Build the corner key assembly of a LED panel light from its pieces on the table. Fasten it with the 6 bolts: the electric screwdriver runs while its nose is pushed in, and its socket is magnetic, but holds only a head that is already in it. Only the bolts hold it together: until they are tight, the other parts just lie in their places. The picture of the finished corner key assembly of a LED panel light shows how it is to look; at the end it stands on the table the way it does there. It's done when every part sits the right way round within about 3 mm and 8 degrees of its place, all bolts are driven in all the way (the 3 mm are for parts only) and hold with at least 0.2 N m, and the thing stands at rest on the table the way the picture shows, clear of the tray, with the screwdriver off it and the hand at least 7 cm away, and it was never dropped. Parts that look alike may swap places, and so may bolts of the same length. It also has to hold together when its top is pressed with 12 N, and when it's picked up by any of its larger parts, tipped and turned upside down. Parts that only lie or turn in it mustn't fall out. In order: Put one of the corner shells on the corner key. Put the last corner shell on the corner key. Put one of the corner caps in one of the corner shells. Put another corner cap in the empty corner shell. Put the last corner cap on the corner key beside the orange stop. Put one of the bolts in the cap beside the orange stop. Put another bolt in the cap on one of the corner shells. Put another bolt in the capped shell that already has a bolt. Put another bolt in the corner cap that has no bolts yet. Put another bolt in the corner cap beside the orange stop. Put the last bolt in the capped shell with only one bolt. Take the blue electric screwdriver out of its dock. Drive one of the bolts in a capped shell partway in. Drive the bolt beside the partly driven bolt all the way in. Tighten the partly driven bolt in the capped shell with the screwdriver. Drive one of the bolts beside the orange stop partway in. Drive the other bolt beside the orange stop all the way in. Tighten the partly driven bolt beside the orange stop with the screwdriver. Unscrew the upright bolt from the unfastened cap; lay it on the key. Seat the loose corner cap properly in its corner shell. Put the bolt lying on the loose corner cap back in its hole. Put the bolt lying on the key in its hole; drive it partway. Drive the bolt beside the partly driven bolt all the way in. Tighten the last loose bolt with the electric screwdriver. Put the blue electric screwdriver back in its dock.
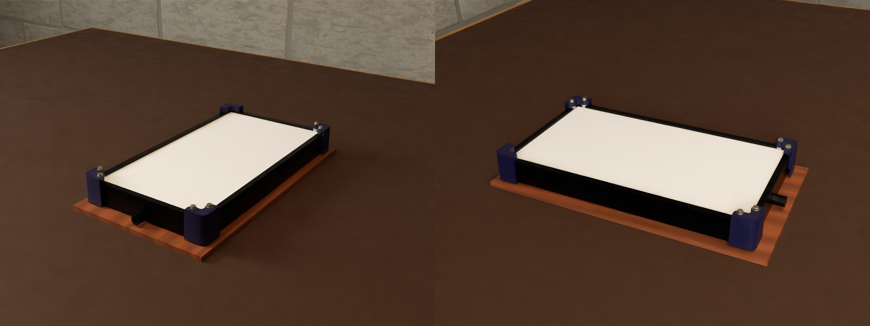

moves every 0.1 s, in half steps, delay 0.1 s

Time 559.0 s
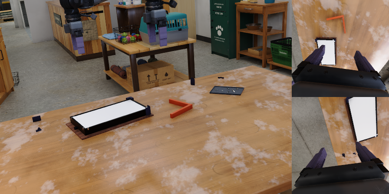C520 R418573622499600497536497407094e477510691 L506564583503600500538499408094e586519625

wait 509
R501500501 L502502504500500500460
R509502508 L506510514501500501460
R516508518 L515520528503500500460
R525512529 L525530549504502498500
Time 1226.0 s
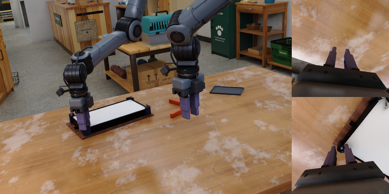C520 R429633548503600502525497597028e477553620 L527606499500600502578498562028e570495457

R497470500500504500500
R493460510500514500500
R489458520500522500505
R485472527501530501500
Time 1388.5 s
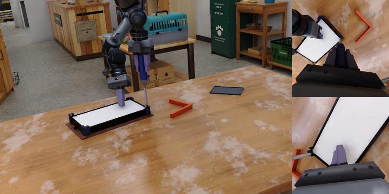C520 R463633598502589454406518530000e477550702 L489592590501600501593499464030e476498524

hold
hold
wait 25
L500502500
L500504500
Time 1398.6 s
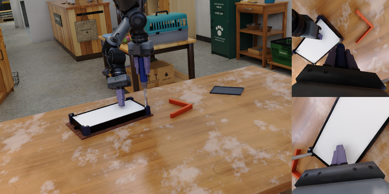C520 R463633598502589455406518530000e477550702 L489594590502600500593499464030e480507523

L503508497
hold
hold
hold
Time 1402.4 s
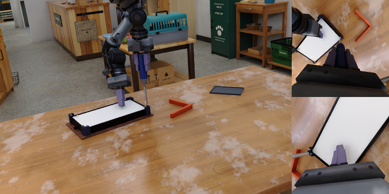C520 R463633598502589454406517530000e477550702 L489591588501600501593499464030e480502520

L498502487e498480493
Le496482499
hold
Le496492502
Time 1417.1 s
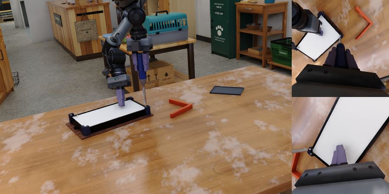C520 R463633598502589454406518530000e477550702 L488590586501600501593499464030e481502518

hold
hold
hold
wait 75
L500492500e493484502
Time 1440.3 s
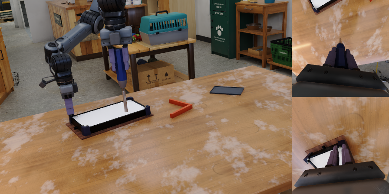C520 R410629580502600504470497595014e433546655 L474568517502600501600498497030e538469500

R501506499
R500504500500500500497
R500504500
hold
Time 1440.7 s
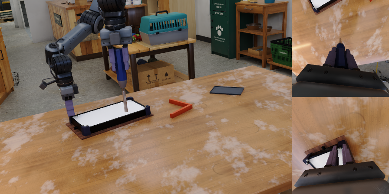C520 R410631579502600504470497595017e433545655 L474568517502600501600498497030e538469500

hold
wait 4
R500500500500500500503
hold
hold
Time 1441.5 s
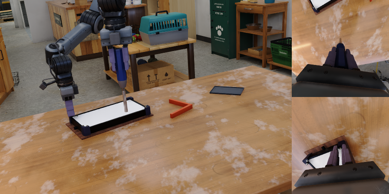C520 R410631579502600504470497595017e433545654 L474568517502600501600498497030e538469500

R500500500500500500496
hold
hold
hold
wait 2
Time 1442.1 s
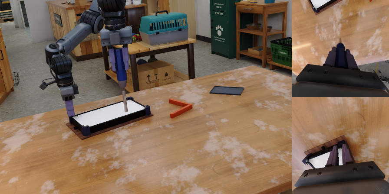C520 R410631579502600504470497595013e433546655 L474568517502600501600498497030e538469500

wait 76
R499500499
R497498497499500501497
R497498497499500501508
R499500499500500500500
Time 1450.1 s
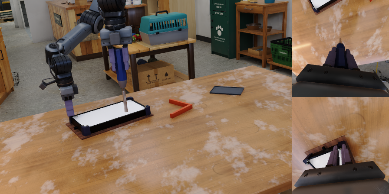C520 R409631579501600503470497595013e432546655 L474568517502600501600498497030e538469500

hold
R501500499500500500497
R500500500
hold
R500500500500500500508
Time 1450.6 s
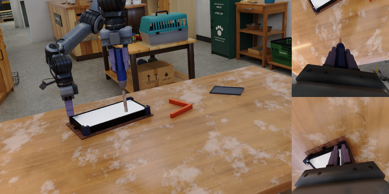C520 R409631579501600503470497595011e432545654 L474568517502600501600498497030e538469500

R500500500
R500500500500500500497
hold
R500500500500500500497
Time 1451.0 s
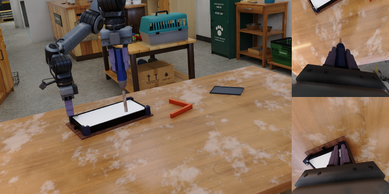C520 R409631579501600503470497595009e432545655 L474568517502600501600498497030e538469500

hold
hold
hold
hold
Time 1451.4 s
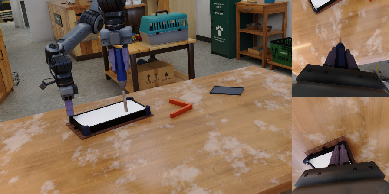C520 R409631579501600503470497595005e432545655 L474568517502600501600498497030e538469500

hold
R500500500500500500508
hold
R500500500500500500507
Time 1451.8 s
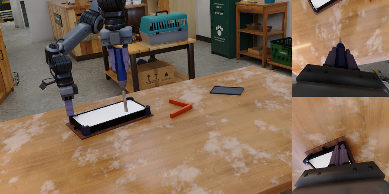C520 R409631579501600503470497595006e432545655 L474568517502600501600498497030e538469500

hold
hold
hold
hold
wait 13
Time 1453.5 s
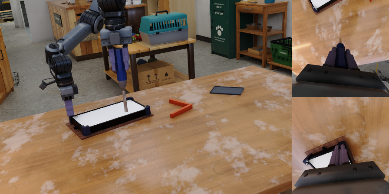C520 R409631579501600503470497595005e432545655 L474568517502600501600498497030e538469500

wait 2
R500500500500496500500
R500500500500484500500
R500500500500474500500
R500500500500470500500
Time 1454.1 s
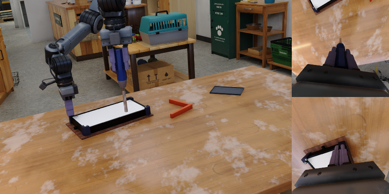C520 R409631579501600503460497591005e431545654 L474568517502600501600498497030e538469500

R500500500500470500500
R500500500500470500500
R500500500500470500500
R500500500500470500500
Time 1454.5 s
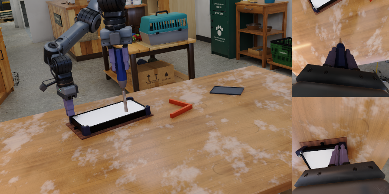C520 R410631579500600503439497580005e429543653 L474568517502600501600498497030e538469500

R500500500500470500500
R500500500500470500500
R500500500500470500500
R499500501500470500500
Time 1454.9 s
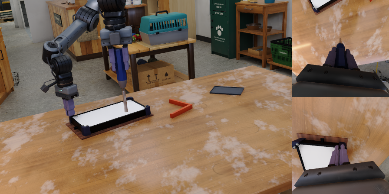C520 R410631580499600503423497563005e427541653 L474568517502600501600498497030e538469500

R499500501500470500500
R500500500500472500500
R500500500501472501500
R499500501501470501500
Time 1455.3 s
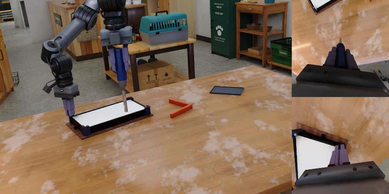C520 R410631580498600503410497544005e426539652 L474568517502600501600498497030e538469500

R500500500500470500500
R500500500500470500500
R500500500500474500500
R499500499500486500500
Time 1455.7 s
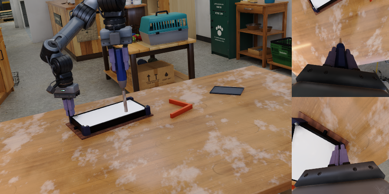C520 R410631581497600503403497524005e424538651 L474568517502600501600498497030e538469500

hold
R499500499500500500507
hold
hold
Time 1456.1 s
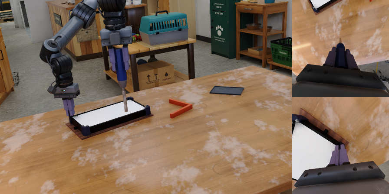C520 R410631581498600503402497522005e424537651 L474568517502600501600498497030e538469500

hold
hold
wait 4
R499500499500490500500
R499500499500464500500
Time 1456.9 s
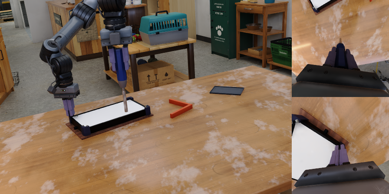C520 R410631581498600503402497519005e424537650 L474568517502600501600498497030e538469500

R500500500499442501500
R500498500500434503500
R500498500501432501500
R499500499500432500500
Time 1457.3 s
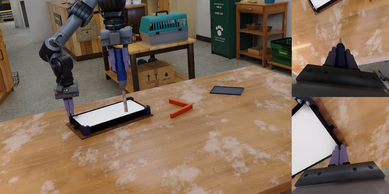C520 R410631581496600501403496478005e422535650 L474568517502600501600498497030e538469500

R499500499500432500500
R499500499500432500500
R497500500500432500500
R497500500501436501500
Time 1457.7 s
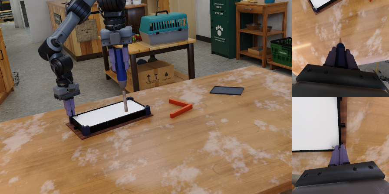C520 R409631582496600499432497427005e419531647 L474568517502600501600498497030e538469500

R497500500500444503500
R499500499499450501500
R499498499500452500500
R499498499501454501500
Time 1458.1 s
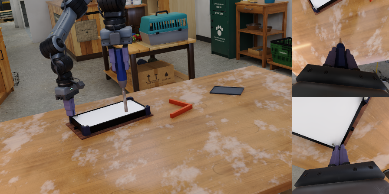C520 R409631582497600497466497406005e416523643 L474568517502600501600498497030e538469500

R499498499501472501500
hold
hold
hold
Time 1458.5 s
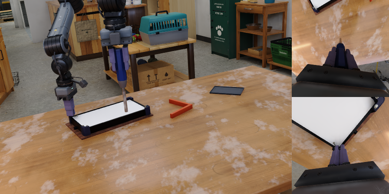C520 R408631582497600498478497402005e415518640 L474568517502600501600498497030e538469500

R499500499500500500514
R499500499500500500507
hold
hold
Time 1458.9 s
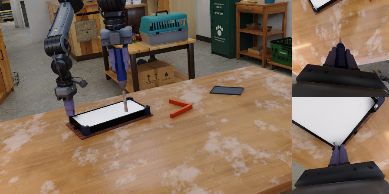C520 R408631582497600498478497402009e415518640 L474568517502600501600498497030e538469500

hold
R500500500500500500497
hold
hold
